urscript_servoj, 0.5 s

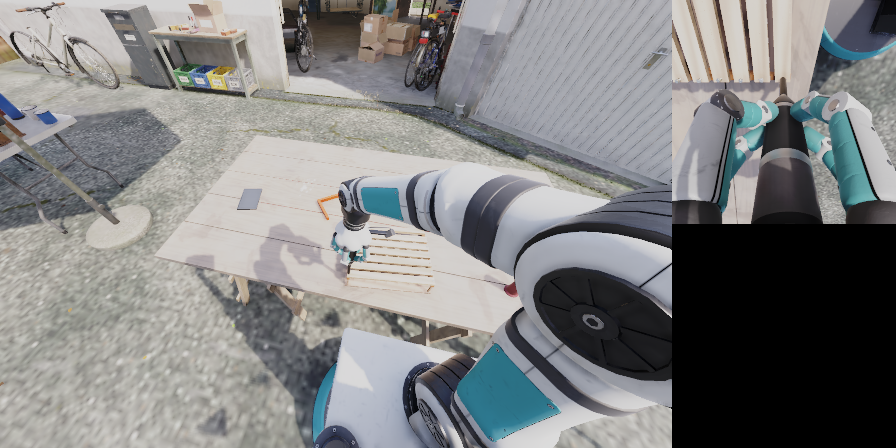R joints -36 3 126 1 50 -97, 381 241 978, 0 1 -100, -68 73 1, 28, tips 0 -22 145, 22 -7 145, 13 19 145, -14 17 144, -21 -7 145. Torso joints 637. Base. Head 13 51. Camera 15 205 1577, 61 14 -78, 22 -97 0
servoj([-0.6364, 0.0601, 2.1909, 0.0141, 0.8805, -1.6946])
rq_move(209)
set_thumb([0.000, -0.022, 0.145])
set_index([0.022, -0.007, 0.145])
set_middle([0.013, 0.019, 0.145])
set_ring([-0.014, 0.017, 0.144])
set_little([-0.021, -0.007, 0.145])
set_torso([0.637])
set_base([0.000, 0.000, 0.0000])
set_head([0.2245, 0.8932])

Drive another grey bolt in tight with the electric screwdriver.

servoj([-0.6691, 0.0952, 2.1407, -0.0273, 0.9400, -1.6353])
rq_move(232)
set_thumb([0.003, 0.004, 0.128])
set_index([-0.017, 0.010, 0.110])
set_middle([-0.009, -0.017, 0.110])
set_ring([0.008, -0.011, 0.117])
set_little([0.009, 0.002, 0.124])
set_base([0.000, 0.000, 0.0001])
